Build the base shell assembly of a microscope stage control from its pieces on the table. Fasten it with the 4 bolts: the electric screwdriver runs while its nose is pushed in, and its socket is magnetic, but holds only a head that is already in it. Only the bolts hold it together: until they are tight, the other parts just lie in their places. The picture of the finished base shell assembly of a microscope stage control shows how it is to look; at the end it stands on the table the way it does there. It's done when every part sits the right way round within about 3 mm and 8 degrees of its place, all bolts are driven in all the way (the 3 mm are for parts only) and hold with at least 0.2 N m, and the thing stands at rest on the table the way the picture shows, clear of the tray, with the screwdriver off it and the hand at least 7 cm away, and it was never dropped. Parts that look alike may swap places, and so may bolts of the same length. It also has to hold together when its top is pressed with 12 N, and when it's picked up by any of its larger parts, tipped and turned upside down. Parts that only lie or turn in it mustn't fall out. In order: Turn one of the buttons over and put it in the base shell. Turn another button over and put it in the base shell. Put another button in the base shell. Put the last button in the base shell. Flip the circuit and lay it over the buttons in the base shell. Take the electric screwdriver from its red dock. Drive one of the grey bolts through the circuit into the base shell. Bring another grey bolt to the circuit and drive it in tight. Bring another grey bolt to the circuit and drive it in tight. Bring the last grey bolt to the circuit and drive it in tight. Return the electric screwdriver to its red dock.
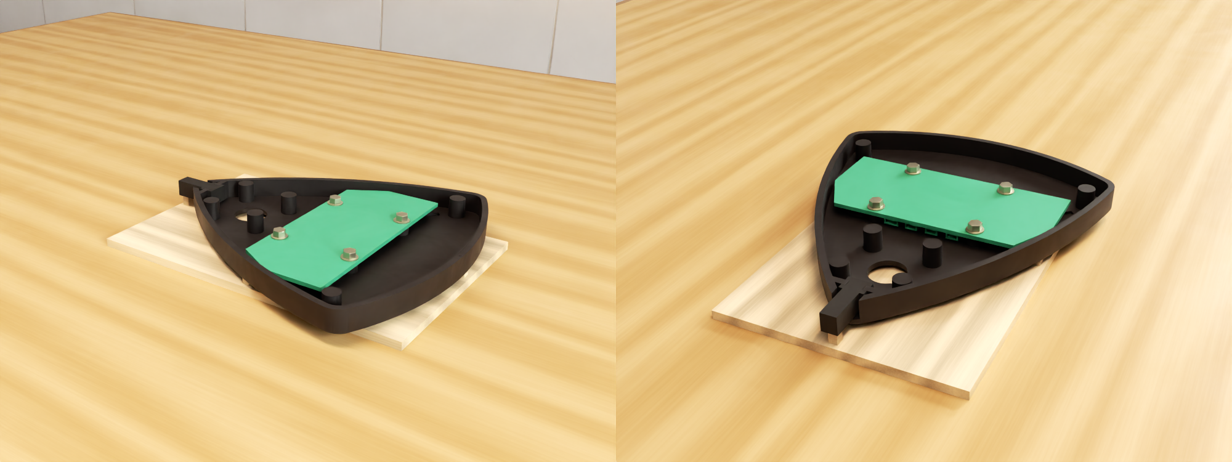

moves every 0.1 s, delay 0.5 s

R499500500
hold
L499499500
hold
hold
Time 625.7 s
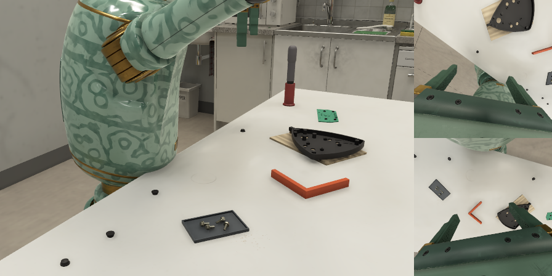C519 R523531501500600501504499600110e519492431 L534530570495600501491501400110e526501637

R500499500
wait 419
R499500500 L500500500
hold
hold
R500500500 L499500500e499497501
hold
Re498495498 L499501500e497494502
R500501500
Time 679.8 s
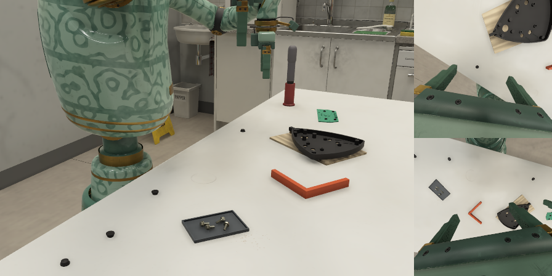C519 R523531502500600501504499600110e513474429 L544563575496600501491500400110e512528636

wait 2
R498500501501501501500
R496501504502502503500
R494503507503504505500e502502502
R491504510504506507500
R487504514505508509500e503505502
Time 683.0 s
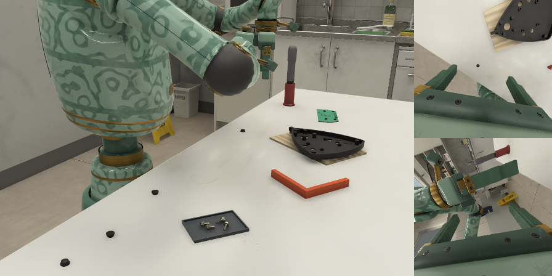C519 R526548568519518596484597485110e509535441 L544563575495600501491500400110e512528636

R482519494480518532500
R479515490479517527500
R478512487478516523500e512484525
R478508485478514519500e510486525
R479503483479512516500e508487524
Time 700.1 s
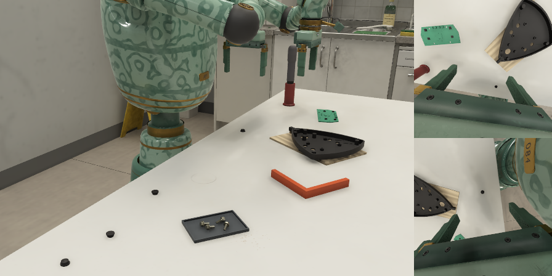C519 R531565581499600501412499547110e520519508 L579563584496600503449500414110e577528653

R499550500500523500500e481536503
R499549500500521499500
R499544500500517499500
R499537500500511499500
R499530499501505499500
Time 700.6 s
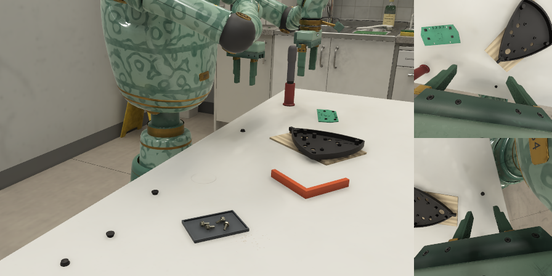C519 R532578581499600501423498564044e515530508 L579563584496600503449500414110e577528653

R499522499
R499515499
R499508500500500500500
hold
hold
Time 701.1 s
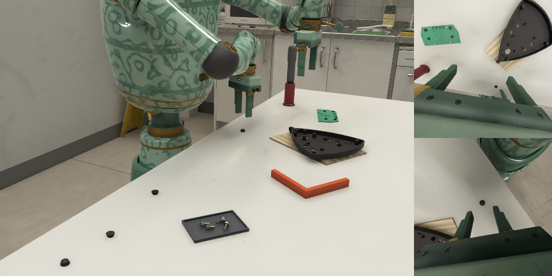C519 R532601580499600501446499584044e506544511 L579563584496600503449500414110e577528653

hold
hold
hold
hold
hold
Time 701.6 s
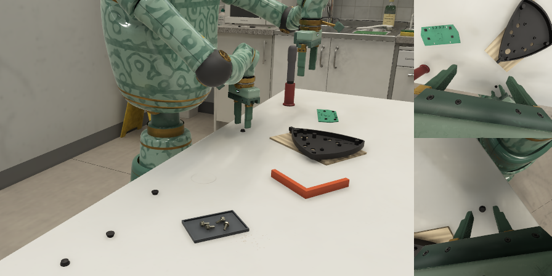C519 R532607580499600501446499584044e504546511 L579563584496600503449500414110e577528653

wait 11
R500500500500500500482
R500502500
R500504500
R500505499
R500506499
R499505500
R499504500
R499504500
R500504500
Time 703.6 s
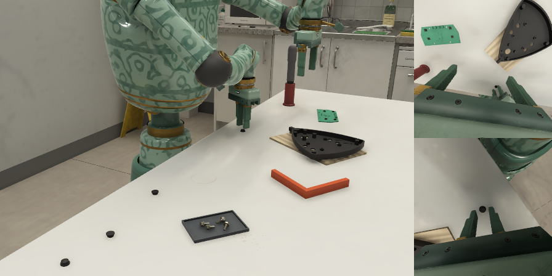C519 R532609580499600501446499584026e504546511 L579563584496600503449500414110e577528653

R500503500
R500502500
R500502499
R499503499
R500500500
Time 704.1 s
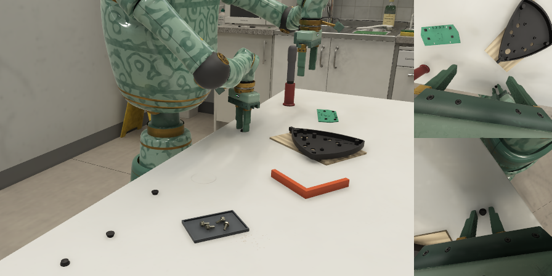C519 R532611580499600501446498584026e503547512 L579563584496600503449500414110e577528653

hold
hold
R499500500
hold
hold
hold
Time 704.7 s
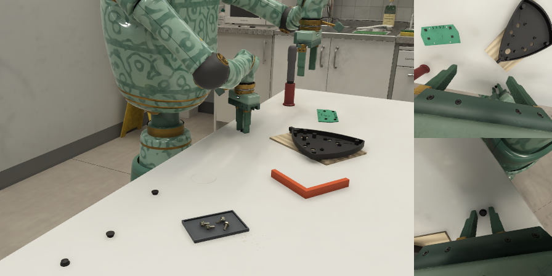C519 R532612579499600501446499584026e503548512 L579563584496600503449500414110e577528653

R499498500
R500497499500500500496
hold
R500499500
R500499501500500500478
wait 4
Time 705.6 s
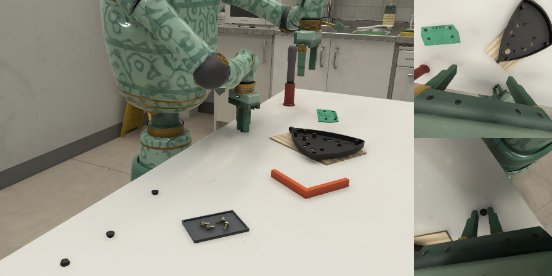C519 R532611579499600501446499584022e503547511 L579563584496600503449500414110e577528653

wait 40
L500499500500500500493
R499496500 L498498500498498500500
R499491500 L495496500494494500472
R501482499501501500500 L492494500488489500500
R503474497503502500500 L489490499482484500473
R507472492509504499500 L487489496477482500500e476520529
R511475485516507499500 L487490492474482500480
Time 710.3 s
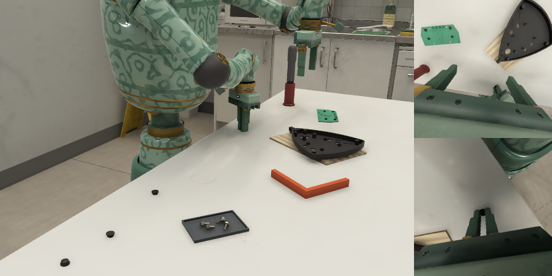C519 R532611579499600501446499584012e503547511 L579562584496600502449500414103e577528653

R516477479523510499500 L488492486473485500500
R520479476527512499500 L490494480472489500494e457535516
R523480474529512500500 L491497475470493501500
R524480473529511501500 L492500471470497502500
R524480473530511501500 L494504468470500503500
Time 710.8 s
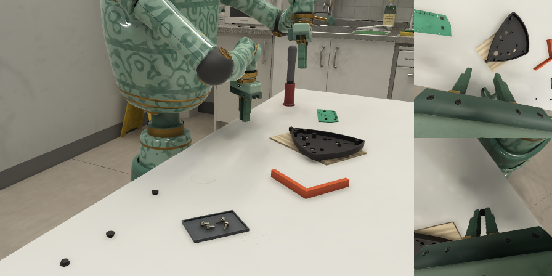C519 R534599577501599511450491586012e502544501 L573558582499596471473471408035e566537667

R525479472530511503500 L496507465470503504500e446536481
R525478471530510504500 L497507463471506504500
R524476469531509505500e486506498 L498508461471507506500
R523475469531508506500 L498509462472508507500
R523474470531506506500 L497509463474509508500e487514462
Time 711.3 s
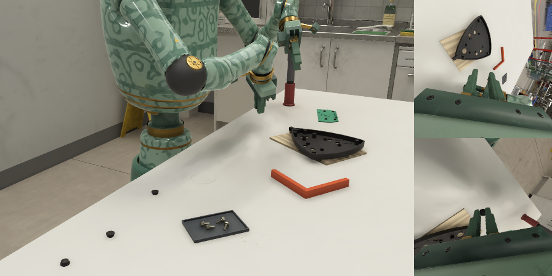C519 R546587564507582557469447579012e483546483 L568557570503567426488427433023e540556670

R523475471530505507500 L496507465479508507500
R522477472528504507500e516504516 L495504468486506504500
R517481476523503505500e517506519 L496502475492503502500
R511487484517501504500e515504517 L497500484
R506493492510500503500 L498500492
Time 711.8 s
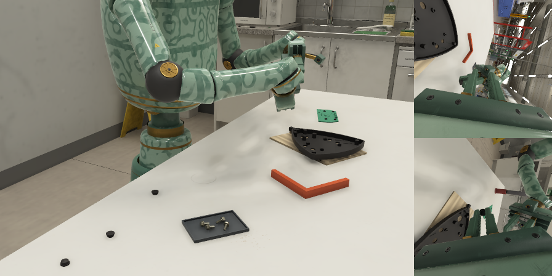C519 R559573547514539591486410541012e479548482 L567561550487520403493402481023e526568653

hold
hold
L499499500
hold
hold
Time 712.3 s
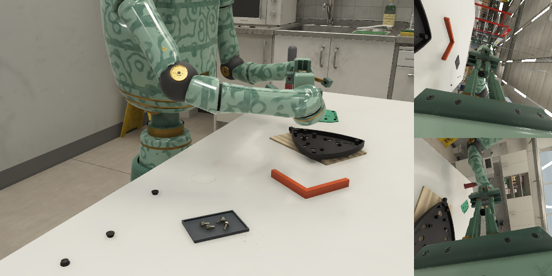C519 R568562534516500599496400500012e486549489 L565563537479500402498400500023e525570641

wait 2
L499498499
L498497498
L498497496
L499499496
L499500497
L499499498
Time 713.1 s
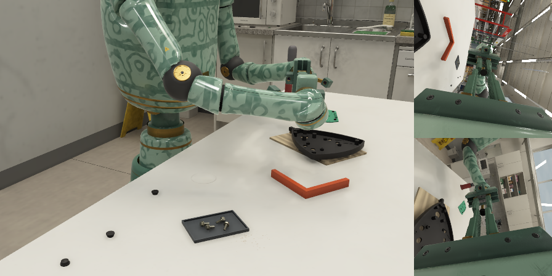C519 R569562534516499599497400499012e487549489 L565563536479501402498400499023e525570641

L499499498
L499500497
L500500497
L500499498
L500499501
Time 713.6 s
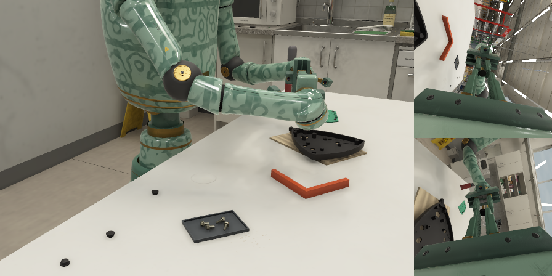C519 R569562534516499599497400499012e487549489 L565562534479501402498400500023e525570640

hold
hold
hold
hold
hold
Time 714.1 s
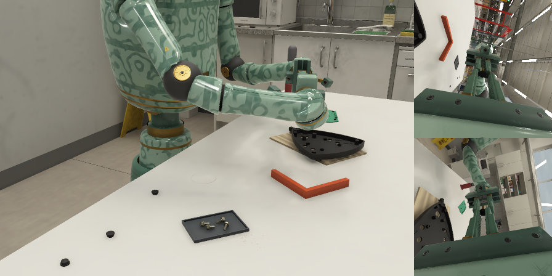C519 R569562534517499599497400499012e487549489 L565562534479501402498400499023e525570639

L499500500500500500477
hold
hold
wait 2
L500498500
hold
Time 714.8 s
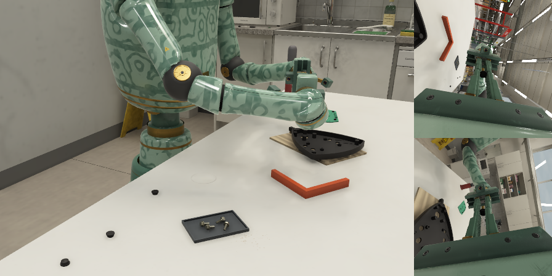C519 R568562534516498599497400499012e487549489 L565563534479501402498400499015e525570639

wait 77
R499501500499500500514
R499501500499500500512
hold
R500500500500500500500
hold
R500499496 L500502502501500499500
R499499490 L502503505503500497500
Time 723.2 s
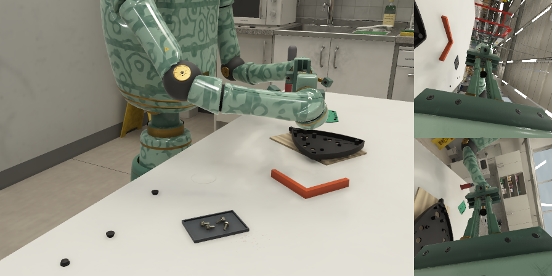C519 R568562534516499599497400499024e486549489 L565562534479501402498400500015e525570639

R493500482499500501500e496501498 L507507508508500493500
R487502473497500502494e490504496 L512512508513500488500
R479505468494500505500e482505491 L515518506519501483500
R471508465491501508495 L518522504523502479500
R465510465489501509500 L519523503524503478500
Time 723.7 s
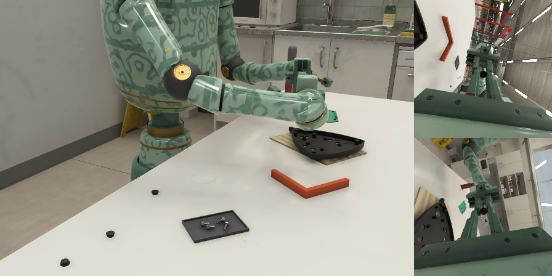C519 R568562533516499599497400499024e487549489 L565563534479502402497400498015e525570640

R463510465489501509506e466494477 L520522503525504479500e529487493
R462510466488501510500 L520522504525506480500
R462511465488501510506 L521522505526508481500
R461512464488502510500 L521522506526509482500
R462512463488502510506 L521520506526511483500
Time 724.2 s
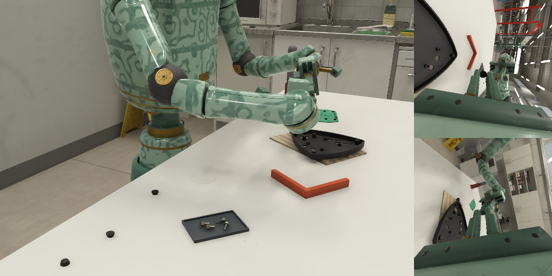C519 R556566515517514597508401513013e475549481 L574573537484543411464413465015e540565644

R462512465488502510500 L521519507527512485500
R462512465488503510506 L521519508528513486500
R461511465487504509500e469484489 L519519508526513489500
R460509464487504509504 L518518507524512491500
R461509464488504509500 L513519506518509493500
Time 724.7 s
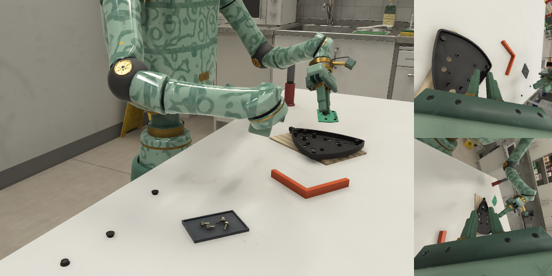C519 R535573495516539591527410534031e456542469 L586585540495582443432456442015e556556635

R461510463488505509503 L507521503511505495500
R461510463487505508500 L502518501505503498500
R460510462487505508500 L500512501
R461510463487506508500 L500506501
R461510463487506508500
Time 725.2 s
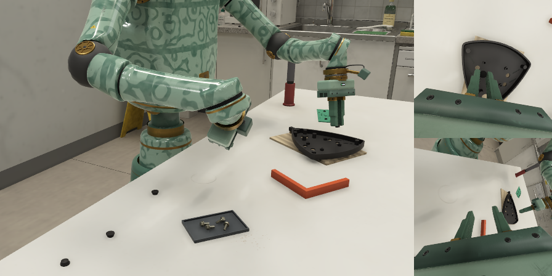C519 R514580475514561578545426550041e439532463 L596596544505599485414497449015e564547620

R461509463487506507500e480482499 L499500500
R461509463487506507500
R462509462486507506500
R464509462486507506500
R463509462487507506500
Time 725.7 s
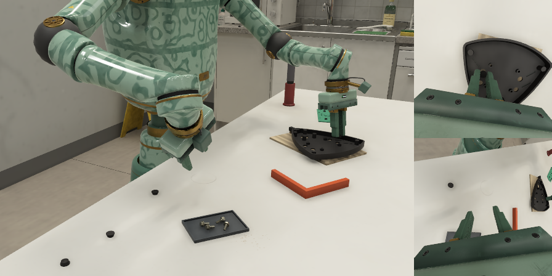C519 R492586454511580559561447559044e426521461 L597602544507599490413501451015e563547617

R462509462487508505500
R461508463486508504500
R460507462486507504500
R460507461486508504500
R463508462486508504500
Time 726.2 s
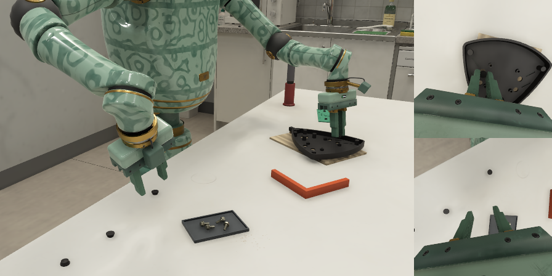C519 R471592432507593537574470561044e418511460 L597602544507599490413501451015e563547617

R467510467488507504500
R474513474490506502500
R483518484493504501500
R491522494
R498520499
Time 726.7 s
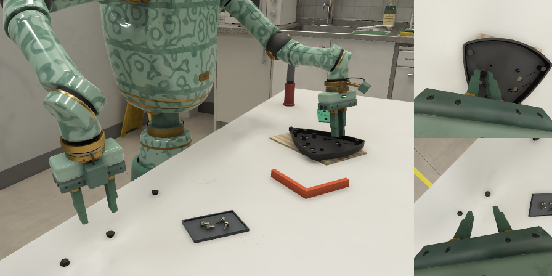C519 R449596411503599511584491554044e415502460 L597602544507599490413501451015e563547617

R501515500
R501508501
hold
hold
hold
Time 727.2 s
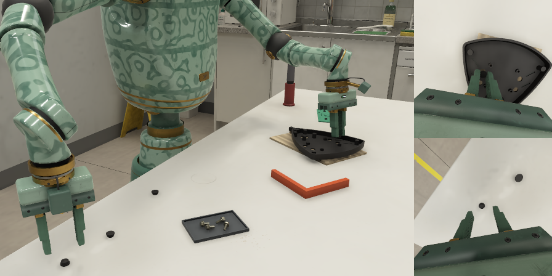C519 R441605403501600502587498549044e415510462 L597602544507599490413501451015e563547617

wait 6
L500502501
L499504501
L498505501
L498505502
L500505501
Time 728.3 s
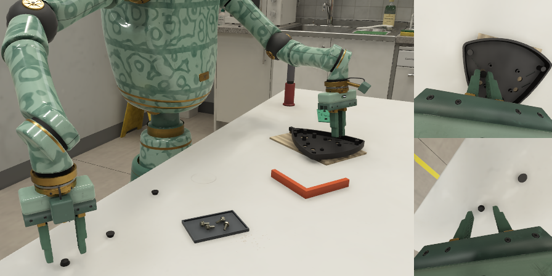C519 R441608403501600501587498549044e416514462 L597602544507599490413501451015e563547617

L501504500
L501503499
L500503499
L501502499
L501502499
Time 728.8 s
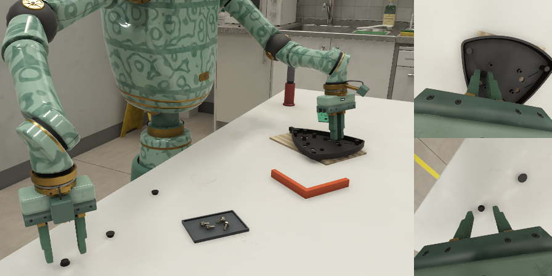C519 R441608403501600501587498549044e416514462 L596605545507599490413501451015e562548618

L501502499
L500500500
hold
hold
hold
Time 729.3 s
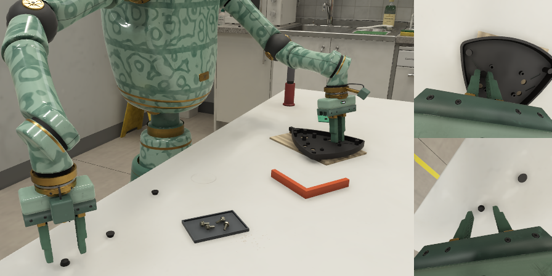C519 R441608403501600501587498549044e416514462 L597606544507599490413501451015e562548616

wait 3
L499500501
hold
hold
L499500501
L499501502501500500500
L499501502504500502500
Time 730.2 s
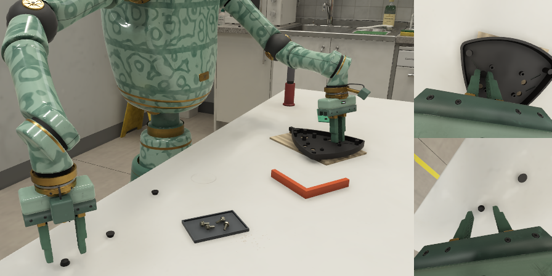C519 R441608403501600501587498549044e416514462 L597606544507599490413501451015e562548617

L500501501506500504500
L501501500507500504500
L501500500506500503500
L500500500505500502500
L500500500503500501500
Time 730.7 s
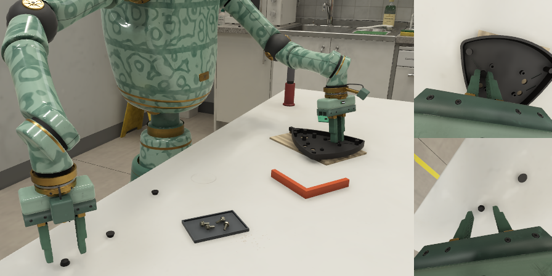C519 R441608403501600501587498549044e416514462 L597607545506600492413501451015e562548616

hold
hold
hold
hold
hold
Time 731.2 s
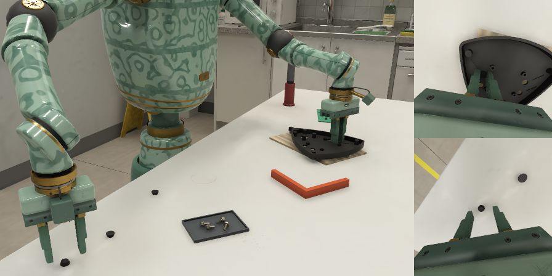C519 R441608403501600501587498549044e416514462 L597607545500600502413501451015e562544608

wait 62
R499501500500500500482
R498503500
R498504501
R498505501
R498505501
R499505501
R500504500
R500503500
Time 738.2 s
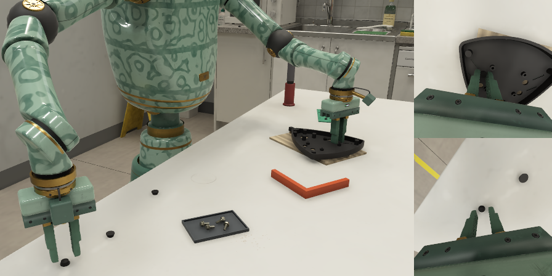C519 R441608403501600501587498549026e416515463 L597607545500600502413501451015e562544608

R500502500
R500502500
R500502501
R500503501
R500500500
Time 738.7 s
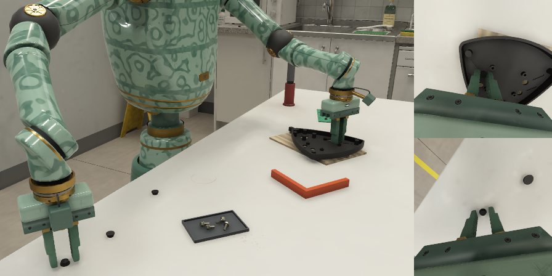C519 R440611403501600501587498549026e417518463 L597607545500600502413501451015e562544608

hold
hold
hold
hold
hold
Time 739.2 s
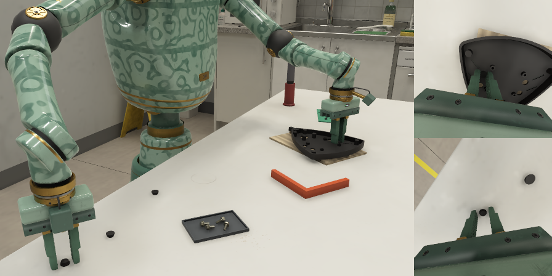C519 R440612403501600501587498549026e417519463 L597607545500600502413501451015e562544608

R500500501
R500498501
R500497501
R500497500
R500498500
hold
R500499501500500500497
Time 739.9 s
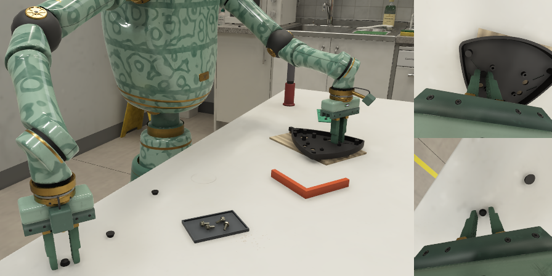C519 R440612403501600501587498549026e417518463 L597607545500600502413501451015e562544608

hold
hold
R500500500500500500478
hold
hold
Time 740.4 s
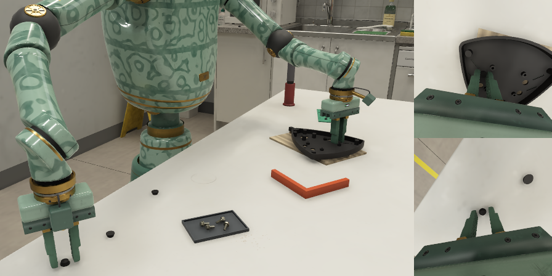C519 R440611403501600501587498549023e417518463 L597607545500600502413501451015e562544608

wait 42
L500500500500500500515
L500500500500500500505
R499499500
R499496500 L500497501
R500490500 L499491501
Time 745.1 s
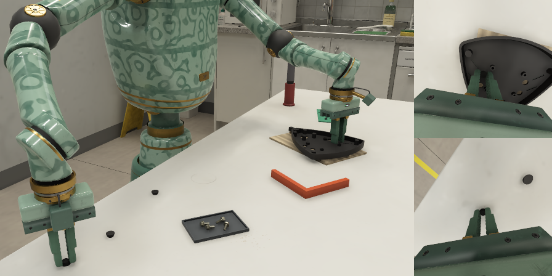C519 R440611403501600501587498549012e417518463 L597607545500600502413501451015e562544608

R502483503501501501500 L499482500
R504477508503502503500 L498475499499499501493
R510478517508504506500 L493474498497494505500
R517483529514508511500 L486478496495489509496
R524488539518512515500 L479484494492483514500
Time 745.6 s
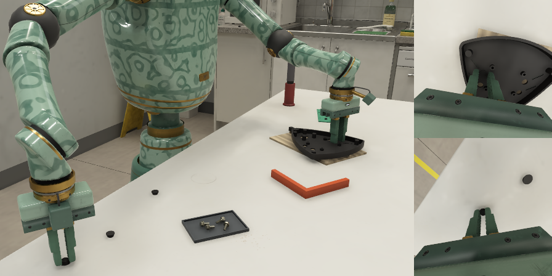C519 R440610403501600501587498549012e416517463 L597606545500600502413501451020e562544608

R530492544519515517500 L473489493490478519506
R532493546519516518500 L469493492490476522500
R532492546518517518500 L467494491491476524505
R532492544515517517500 L468493491493477525500
R533492545514518516500 L468493491495478527503
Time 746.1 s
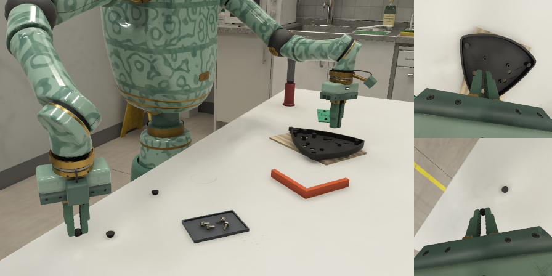C519 R447600415487597520592504538012e418513461 L591593543488599493422486438008e564544612

R534493545512520513500 L468493491496479528500
R535493544510521511500 L468493491497480529500
R536494545509521509500 L469492492498482530500
R536494546508521506500 L470491493499484530500
R538494546507522502500 L470490493501486531500
